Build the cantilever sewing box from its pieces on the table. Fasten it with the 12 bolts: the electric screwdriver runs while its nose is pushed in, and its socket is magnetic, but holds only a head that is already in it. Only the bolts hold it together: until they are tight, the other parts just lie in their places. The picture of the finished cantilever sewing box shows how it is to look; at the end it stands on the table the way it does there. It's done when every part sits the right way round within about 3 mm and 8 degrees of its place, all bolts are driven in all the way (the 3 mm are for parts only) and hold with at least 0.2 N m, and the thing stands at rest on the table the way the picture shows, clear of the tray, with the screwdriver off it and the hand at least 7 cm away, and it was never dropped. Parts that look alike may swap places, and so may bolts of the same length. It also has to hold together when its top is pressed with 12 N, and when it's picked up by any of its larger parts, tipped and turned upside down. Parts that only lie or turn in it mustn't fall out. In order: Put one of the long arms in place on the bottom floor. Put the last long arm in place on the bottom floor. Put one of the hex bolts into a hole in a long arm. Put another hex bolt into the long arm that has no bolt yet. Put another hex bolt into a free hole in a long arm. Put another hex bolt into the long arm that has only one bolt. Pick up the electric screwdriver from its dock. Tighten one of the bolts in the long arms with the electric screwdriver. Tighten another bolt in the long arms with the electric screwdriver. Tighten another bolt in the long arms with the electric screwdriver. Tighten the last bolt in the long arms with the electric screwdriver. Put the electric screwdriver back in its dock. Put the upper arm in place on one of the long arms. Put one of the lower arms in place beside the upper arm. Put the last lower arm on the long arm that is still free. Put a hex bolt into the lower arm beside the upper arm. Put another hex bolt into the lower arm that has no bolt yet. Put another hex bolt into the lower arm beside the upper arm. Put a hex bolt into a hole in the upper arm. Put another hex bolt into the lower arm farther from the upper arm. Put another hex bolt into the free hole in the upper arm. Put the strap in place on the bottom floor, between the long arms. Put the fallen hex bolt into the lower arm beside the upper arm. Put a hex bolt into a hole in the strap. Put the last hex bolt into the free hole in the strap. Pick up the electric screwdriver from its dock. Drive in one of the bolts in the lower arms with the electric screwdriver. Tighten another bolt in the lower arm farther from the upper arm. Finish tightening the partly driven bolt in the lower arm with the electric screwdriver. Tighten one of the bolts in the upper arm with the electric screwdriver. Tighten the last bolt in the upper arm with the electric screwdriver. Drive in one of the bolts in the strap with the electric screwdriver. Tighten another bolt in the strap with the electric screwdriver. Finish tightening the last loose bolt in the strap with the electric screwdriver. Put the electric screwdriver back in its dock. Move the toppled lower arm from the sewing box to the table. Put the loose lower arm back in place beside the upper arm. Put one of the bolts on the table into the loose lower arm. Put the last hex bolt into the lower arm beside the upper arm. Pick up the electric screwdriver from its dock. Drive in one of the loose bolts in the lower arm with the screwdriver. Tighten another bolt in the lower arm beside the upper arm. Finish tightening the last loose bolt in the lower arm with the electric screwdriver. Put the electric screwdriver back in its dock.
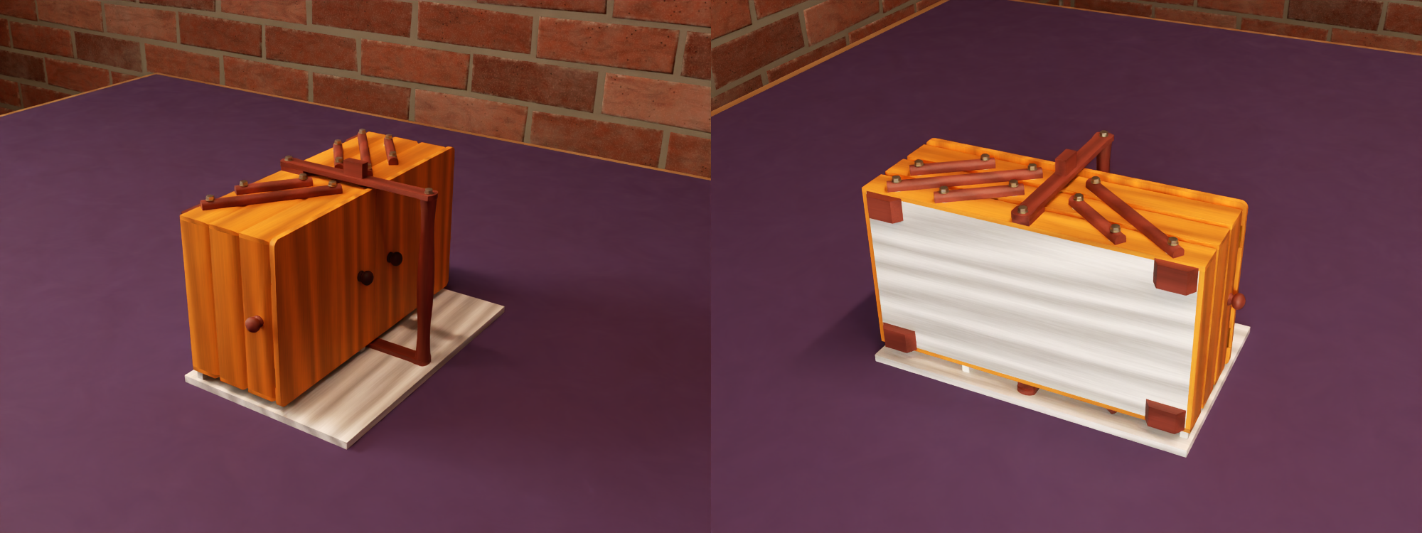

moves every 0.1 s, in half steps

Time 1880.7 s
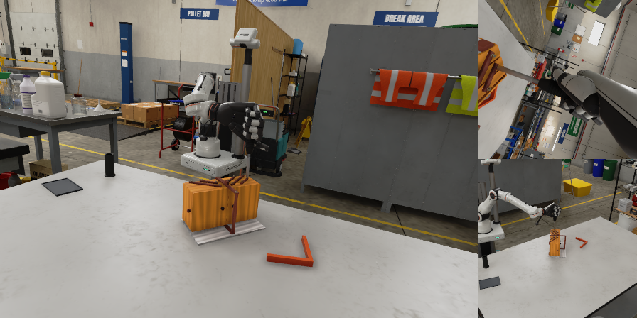C517 R522546463545527415589491544000t592636613i531550589m508554578r483556579l459561567e461510603

hold
hold
hold
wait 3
R499498502
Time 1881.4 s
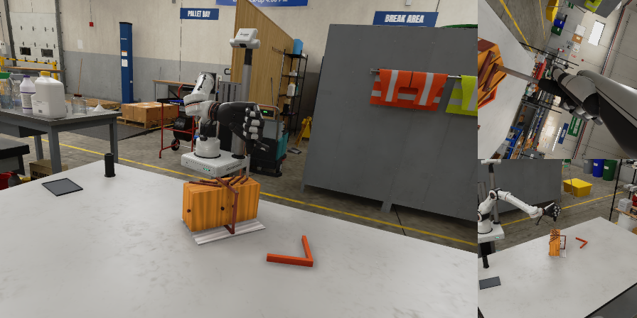C517 R522546463545527415589491544000t592636613i531550589m508554578r483556579l459561567e461510603

R500502500
R502508501
R504514499
R502514499
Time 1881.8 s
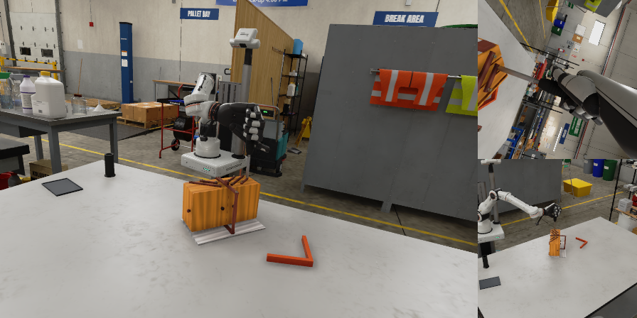C517 R522547462544528415589491544000t592636613i531550589m508554578r483556579l459561567e462511602

R502512499
hold
hold
R501508502
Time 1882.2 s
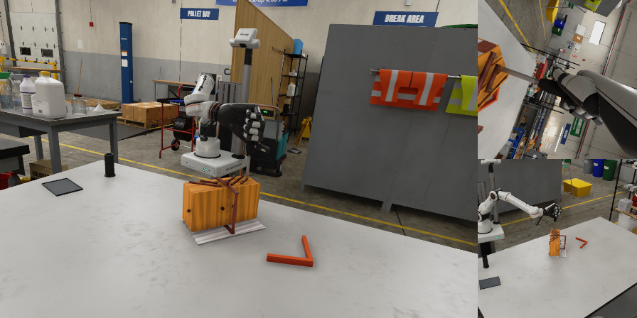C517 R523547462544529415589491544000t592636613i531550589m508554578r483556579l459561567e462511602

hold
hold
R499508502
hold
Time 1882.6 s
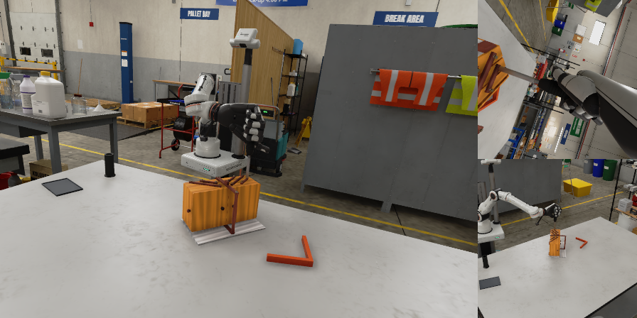C517 R523548462544529415589491544000t592636613i531550589m508554578r483556579l459561567e462511602

hold
R501508502
hold
R501508502
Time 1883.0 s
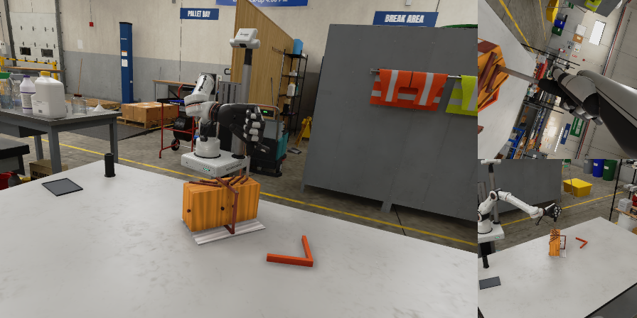C517 R523548462544529415589491544000t592636613i531550589m508554578r483556579l459561567e462511602

hold
hold
hold
R499508502
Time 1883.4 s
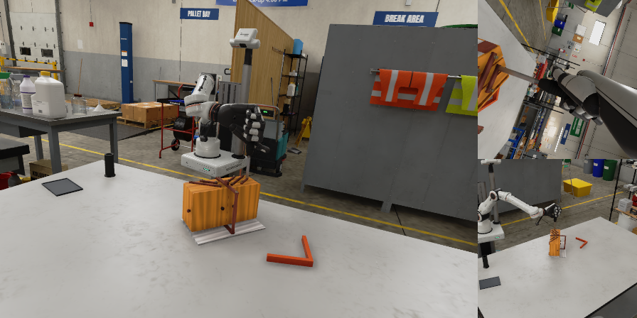C517 R523548462544529415589491544000t592636613i531550589m508554578r483556579l459561567e462511602

hold
R502510501
hold
hold
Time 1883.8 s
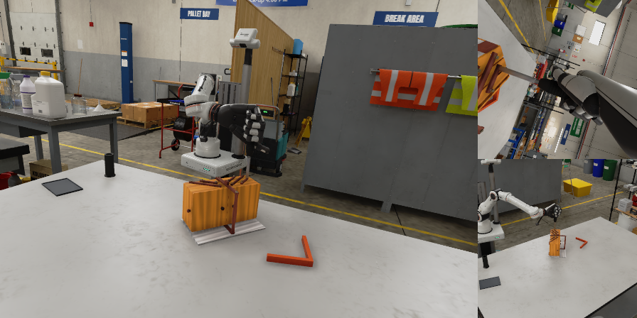C517 R523548462545529415589491544000t592636613i531550589m508554578r483556579l459561567e462511602

R499508502
hold
hold
hold
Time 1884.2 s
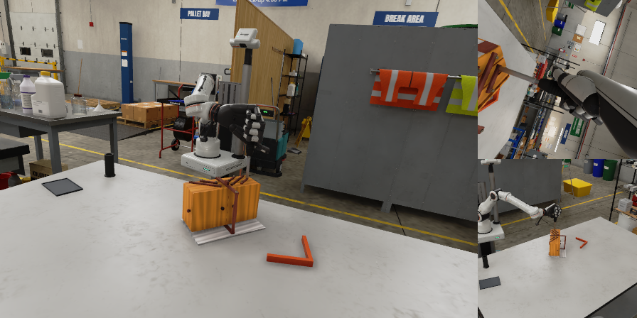C517 R523548462544529415590491544000t592636613i531550589m508554578r483556579l459561567e462511602

hold
hold
hold
hold
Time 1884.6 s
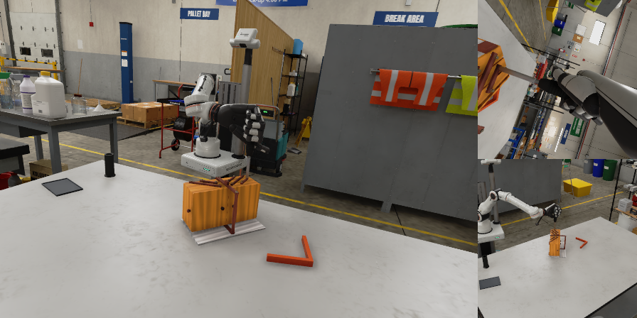C517 R523548462544529415590491544000t592636613i531550589m508554578r483556579l459561567e462511602

hold
hold
hold
R499504504
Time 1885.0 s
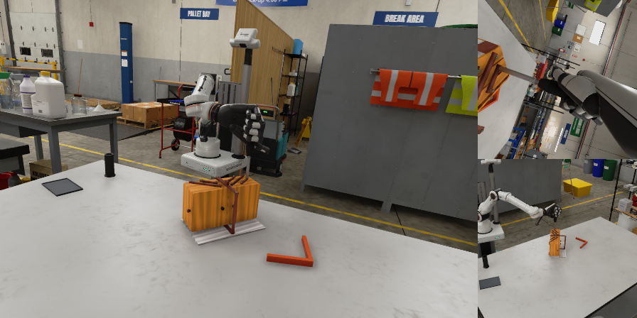C517 R523548462544529415590491544000t592636613i531550589m508554578r483556579l459561567e462511602

R498496508
R497492510
hold
hold
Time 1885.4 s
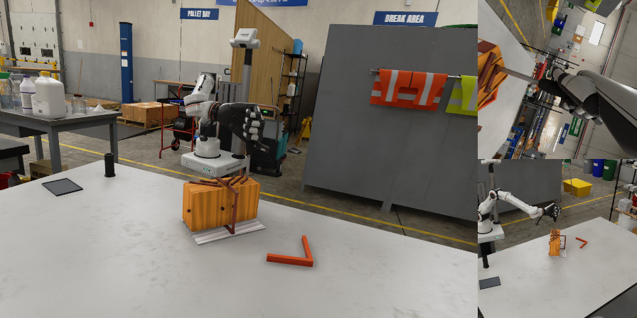C517 R522547463545528415589491544000t592636613i531550589m508554578r483556579l459561567e461510603

hold
hold
hold
hold
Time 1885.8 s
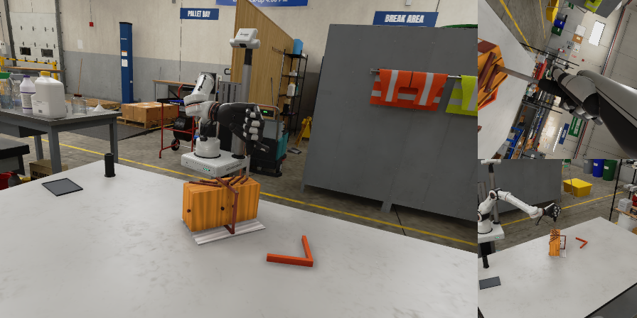C517 R522547463545528415589491544000t592636613i531550589m508554578r483556579l459561567e461510603

R499498502
hold
hold
hold
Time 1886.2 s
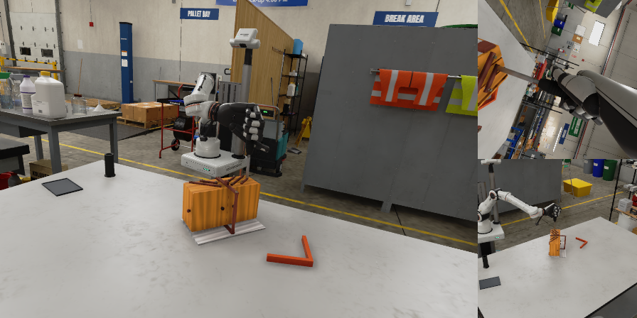C517 R522547463545528415589491544000t592636613i531550589m508554578r483556579l459561567e461510603

hold
hold
hold
R499486504
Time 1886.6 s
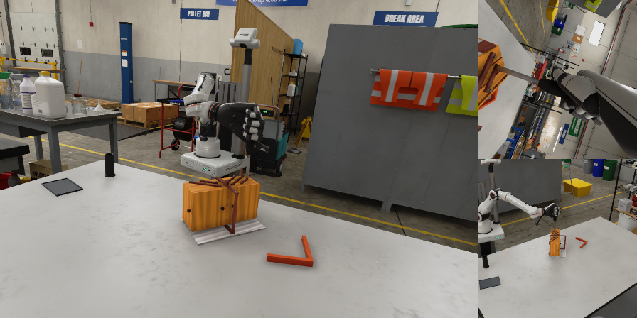C517 R522547463545528415589491544000t592636613i531550589m508554578r483556579l459561567e461510603

R499470504
R499464504
R499478504
hold
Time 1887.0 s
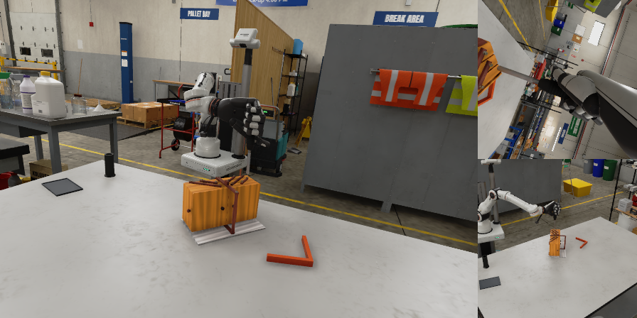C517 R522543463545527415589491544000t592636613i531550589m508554578r483556579l459561567e461510604

hold
hold
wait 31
R495490497
R491484487
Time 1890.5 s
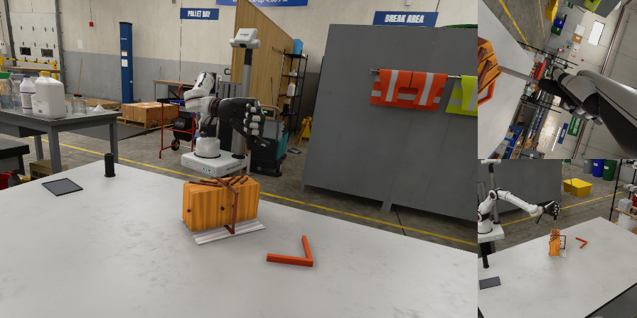C517 R522542462545527415589491544000t592636613i531550589m508554578r483556579l459561567e461510603

R486486476
R483496469
R485502471
R490504477
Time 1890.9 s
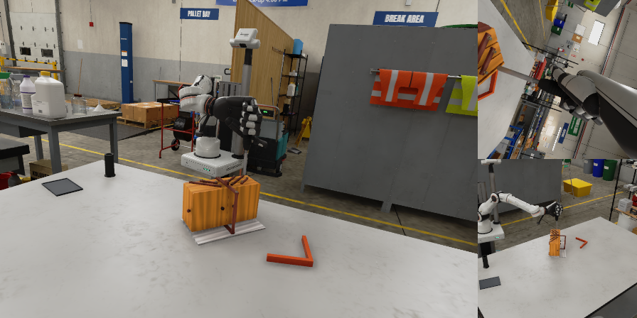C517 R519541456545528415589491544000t592636613i531550589m508554578r483556579l459561567e460516597

R492502483
R494502490
R497500497
hold
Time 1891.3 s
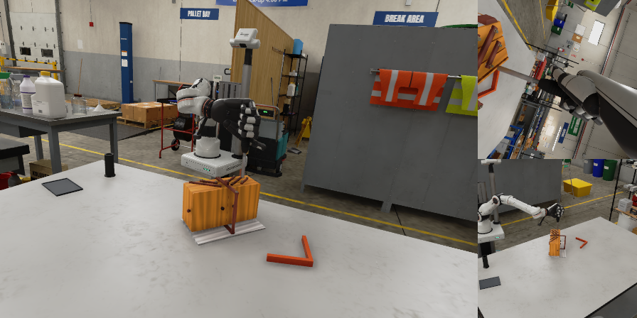C517 R518543452545527415589491544000t592636613i531550589m508554578r483556579l459561567e460520594

hold
hold
R499496502501500502500
hold
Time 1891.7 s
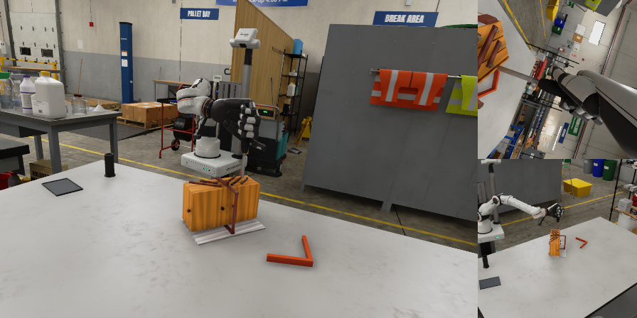C517 R518543452545527415589491544000t592636613i531550589m508554578r483556579l459561567e460520594

hold
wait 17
R499498504
R499502504
R499504502
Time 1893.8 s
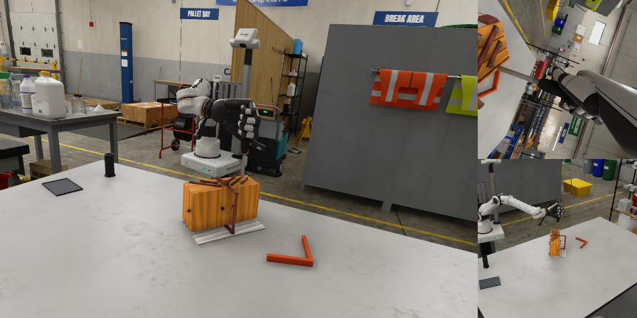C517 R518543452545528415589492544000t592636613i531550589m508554578r483556579l459561567e460520594

R499506502
R499504502
R499502504
R499504504
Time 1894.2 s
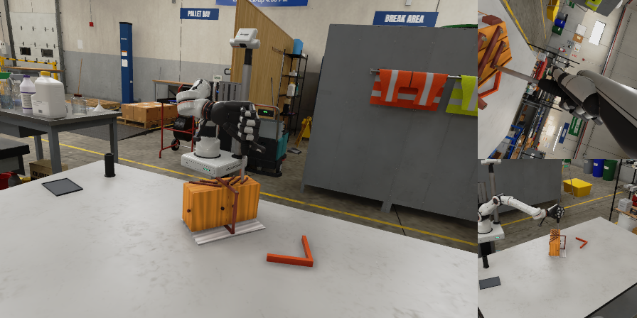C517 R518545452545528415589492544000t592636613i531550589m508554578r483556579l459561567e460520593

R499510502
R502512501
R502512501
hold
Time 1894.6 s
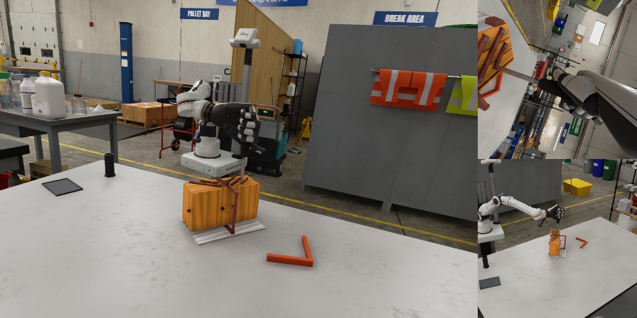C517 R518546452544528415589492544000t592636613i531550589m508554578r483556579l459561567e460521593

hold
hold
hold
hold
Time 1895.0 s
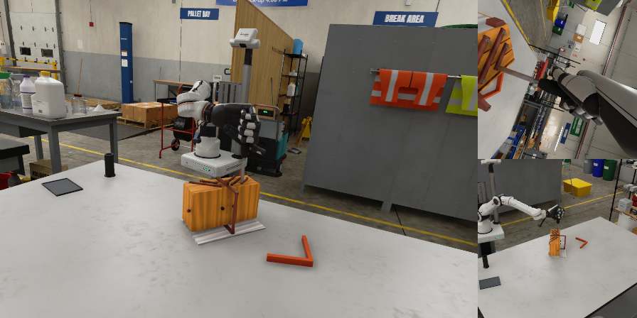C517 R518547451544529415589491544000t592636613i531550589m508554578r483556579l459561567e460521592

R499504502
hold
R499508502
R500510500
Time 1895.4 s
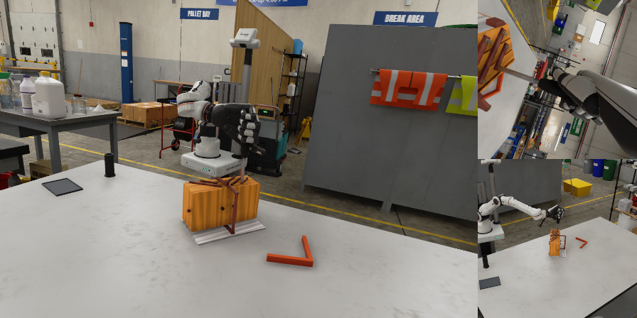C517 R518547451544529415589491544000t592636613i531550589m508554578r483556579l459561567e460521592

R500512500
R500512500
hold
hold
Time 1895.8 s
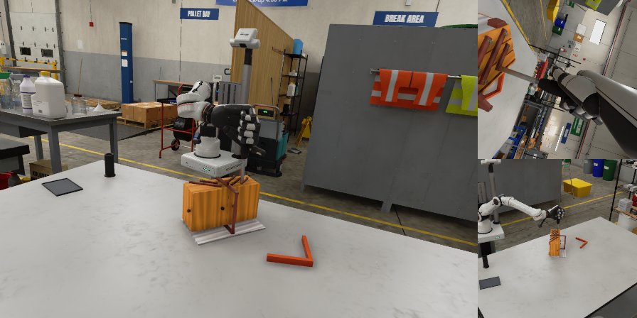C517 R518548451544530415590491544000t592636613i531550589m508554578r483556579l459561567e460522592

R499510502
hold
R500510500
hold
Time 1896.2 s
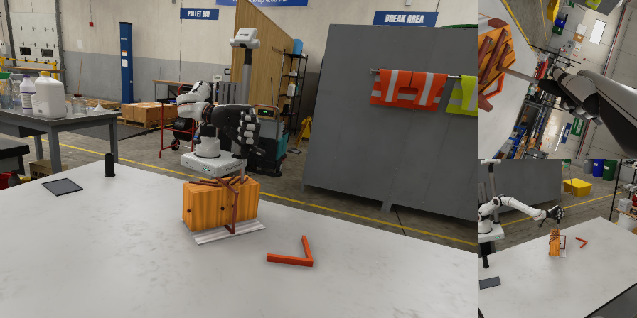C517 R518548451544530415590491544000t592636613i531550589m508554578r483556579l459561567e460522592

hold
hold
hold
hold
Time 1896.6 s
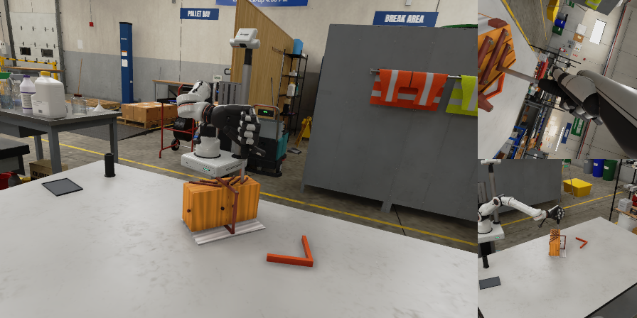C517 R518548451544530415590491544000t592636613i531550589m508554578r483556579l459561567e460522592

hold
R499508502
hold
R499510502
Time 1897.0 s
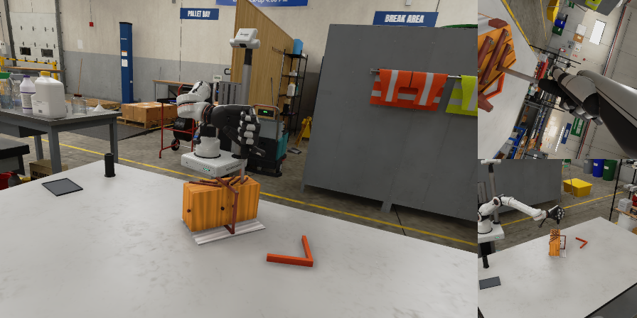C517 R518548451544530415589491544000t592636613i531550589m508554578r483556579l459561567e460522592

hold
hold
R502510501
hold
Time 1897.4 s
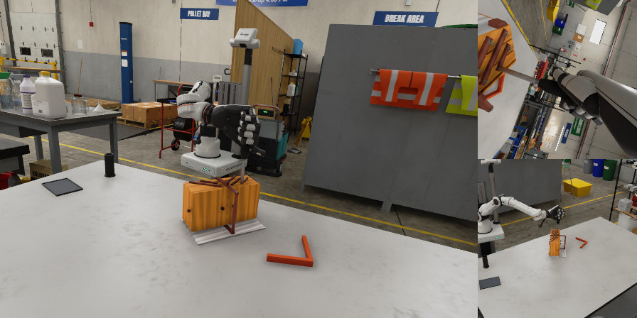C517 R518548451544530415590491544000t592636613i531550589m508554578r483556579l459561567e460522592

hold
hold
hold
hold
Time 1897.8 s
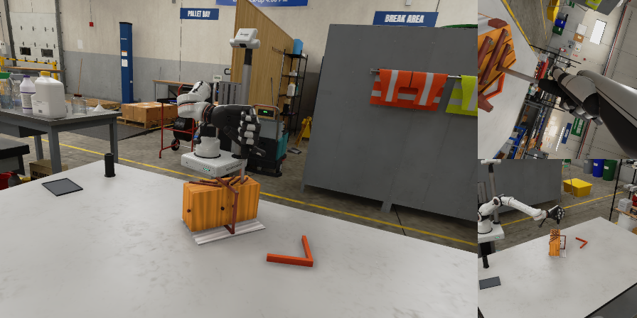C517 R518548451544530415590491544000t592636613i531550589m508554578r483556579l459561567e460522592

hold
R499508502
R499500504
R498492506
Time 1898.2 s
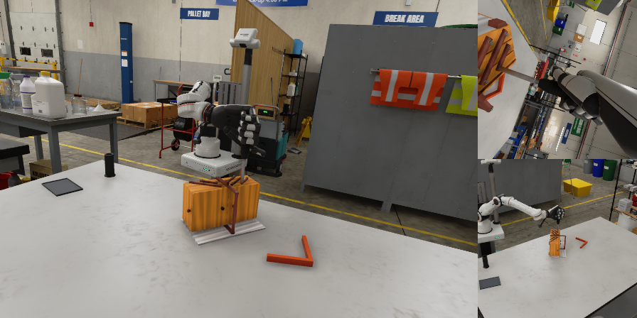C517 R518548451544530415590491544000t592636613i531550589m508554578r483556579l459561567e460521592

R498492506
hold
hold
R499498504
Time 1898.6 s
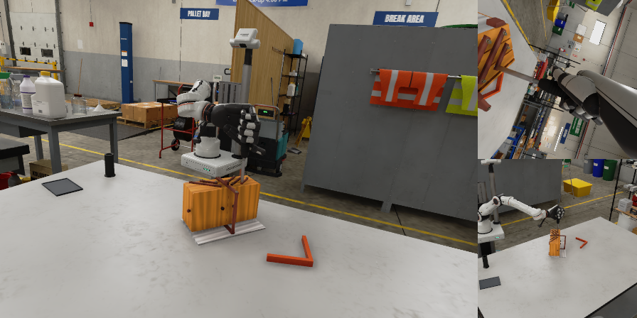C517 R518547452544529415589492544000t592636613i531550589m508554578r483556579l459561567e460521593

hold
R499496504
R499482502
R499466502
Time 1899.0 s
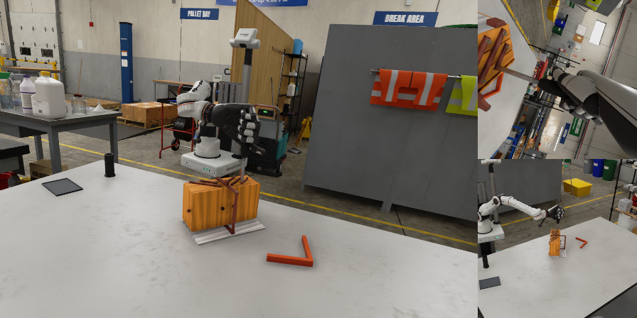C517 R518546452544528415589492544000t592636613i531550589m508554578r483556579l459561567e460521593

R499466504
hold
hold
hold
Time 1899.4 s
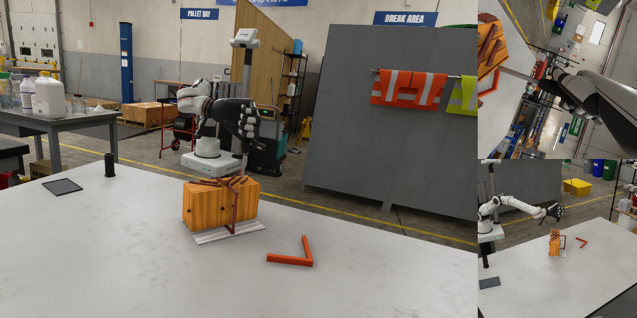C517 R518543452545528415589492544000t592636613i531550589m508554578r483556579l459561567e460520593

hold
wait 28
R497494505
R485484509
R472476511502500499500
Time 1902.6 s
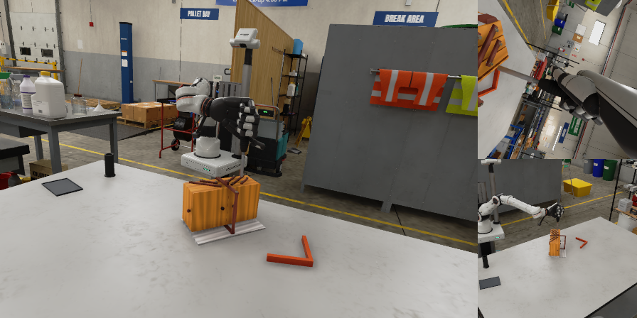C517 R517542452544528415589492544000t592636613i531550589m508554578r483556579l459561567e459520594

R457476516504500499500
R443484520506500500500
R431488528506502502500
R422490531508502502500
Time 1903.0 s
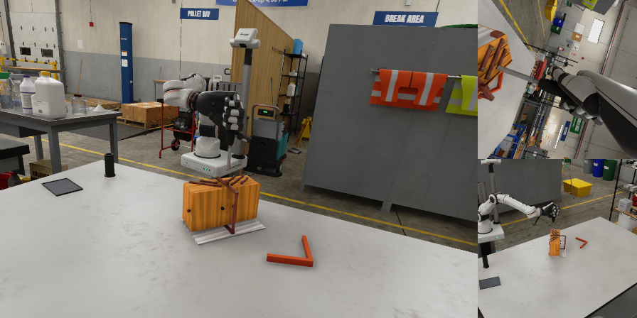C517 R503538457544530415590490543000t592636613i531550589m508554578r483556579l459561567e455516597

R415492534508502502500
R406496536505502503500
R406498538505502503500
R407498540507502504500
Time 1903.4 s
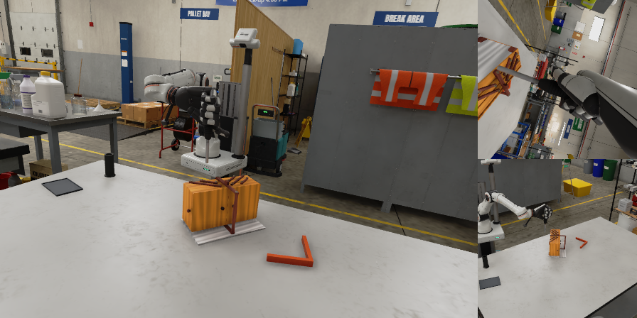C517 R482538464542533416591489541000t592636613i531550589m508554578r483556579l459561567e448511603

R407500542507504504500
R407500542505504503500
R406502546503504505500
R407506548503504505500
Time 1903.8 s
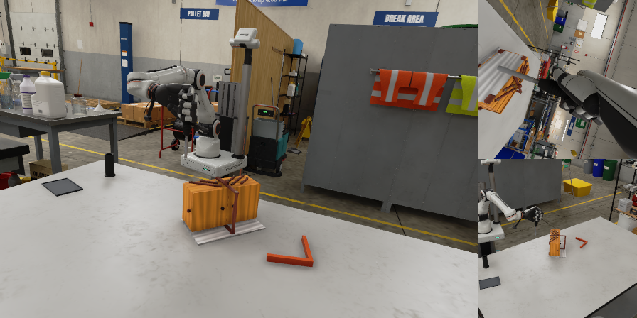C517 R462539474538536415592491538000t592636613i531550589m508554578r483556579l459561567e442508609

R407506548505504505500
R409508549
R409508549503504503500
R409508549501504504500
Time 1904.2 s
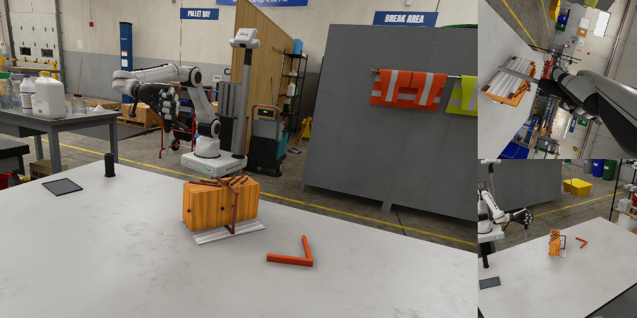C517 R441541484535537414593492535000t592636613i531550589m508554578r483556579l459561567e437505615

R411506549501504504500
R411506549501506502500
R411508549
R409508549502506501500
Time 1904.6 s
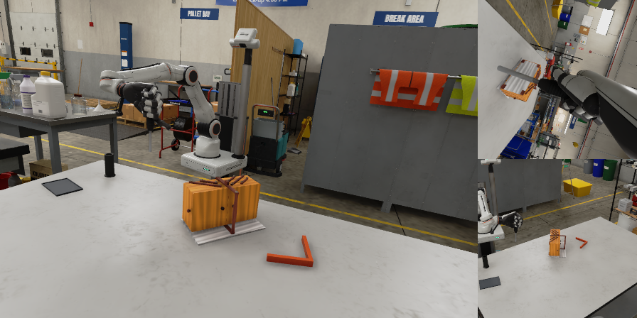C517 R424543493532537413594494532000t592636613i531550589m508554578r483556579l459561567e431504620

R407510546500506500500
R411508549499506502500
R411510549500506500500
R411510549498506499500
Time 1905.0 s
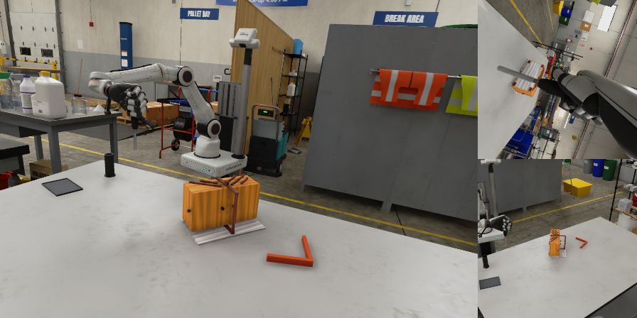C517 R402546504528535411596494527000t592636613i531550589m508554578r483556579l459561567e424505623

R409512549498506499500
R411510549498508499500
R412512552499508498500
R414514552499506498500
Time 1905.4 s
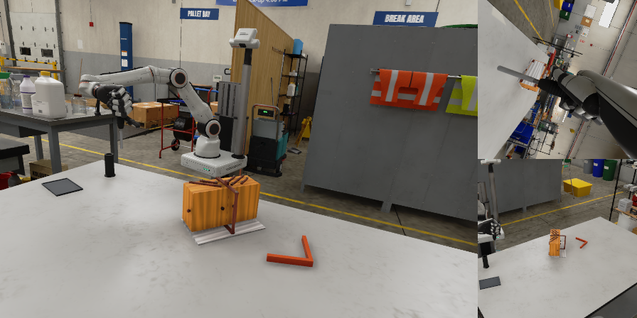C517 R382548515524532408597493523000t592636613i531550589m508554578r483556579l459561567e416509626

R419514549498506499500
R431514544498506499500
R442512539498506499500
R452514533499506498500
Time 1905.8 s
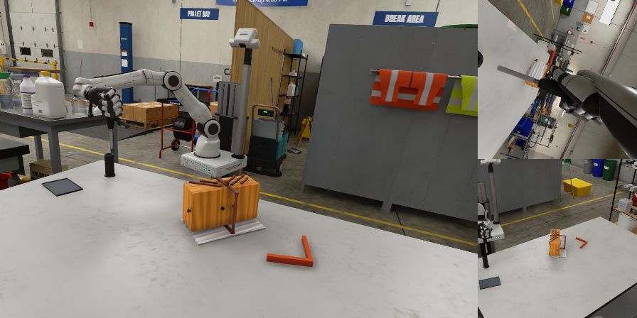C517 R367551525521530407598492519000t592636613i531550589m508554578r483556579l459561567e408513629

R464516526499504498500
R479516519
R492508508
hold
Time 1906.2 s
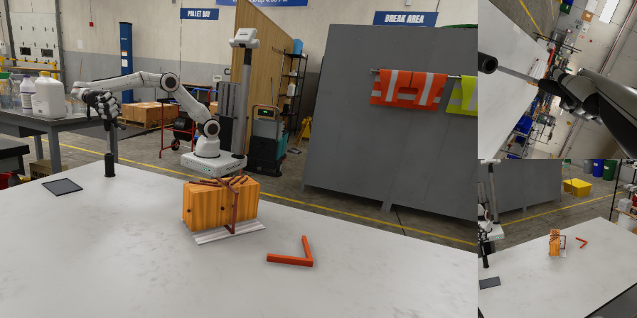C517 R363554527520528406598491518000t592636613i531550589m508554578r483556579l459561567e405515630

R502498501
hold
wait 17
R504504501
R504518499
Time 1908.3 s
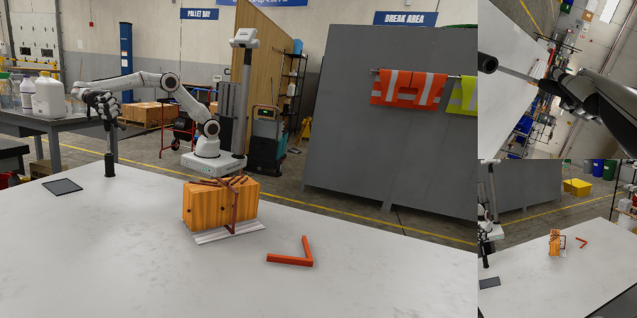C517 R363555527520529406598492518000t592636613i531550589m508554578r483556579l459561567e405515630

R502536499
R502548501502502501500
R501554502
R501556502
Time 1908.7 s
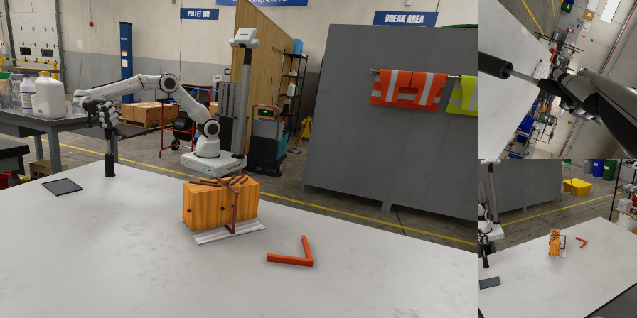C517 R363565527519529406598492517000t592636613i531550589m508554578r483556579l459561567e404517629

R501554502
R503548503
R503542503
R501534502
